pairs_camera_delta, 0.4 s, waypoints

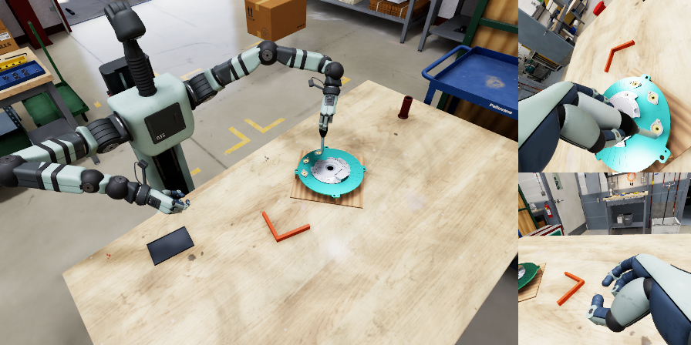R -225 83 998, 70 -2 72, 61 55 -58, 8, tips 15 25 90, 15 54 91, 6 36 62, -9 34 55. L 254 -188 1254, 6 71 70, 25 -69 68, 27, tips 12 -19 104, 20 -59 105, 6 -59 105, -9 -36 47. Base. Camera 983, -7 -69 -72

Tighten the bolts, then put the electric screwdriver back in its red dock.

R: position x=+1 y=+0 z=+0 rotation rx=+0.0 ry=-0.1 rz=+0.1 grip=-1 thumb thumb_x=+1 thumb_y=+0 thumb_z=+0 index index_x=+0 index_y=+0 index_z=+0 middle middle_x=+0 middle_y=+0 middle_z=+0 ring ring_x=+0 ring_y=+0 ring_z=+0 | L: position x=+0 y=-9 z=-6 rotation rx=+0.2 ry=-0.2 rz=+0.2 grip=-15 thumb thumb_x=+1 thumb_y=-30 thumb_z=-11 index index_x=-2 index_y=+14 index_z=-4 middle middle_x=-1 middle_y=+15 middle_z=-5 ring ring_x=+0 ring_y=+1 ring_z=+0 | base forward=+0 left=+0 turn_left=+0.0
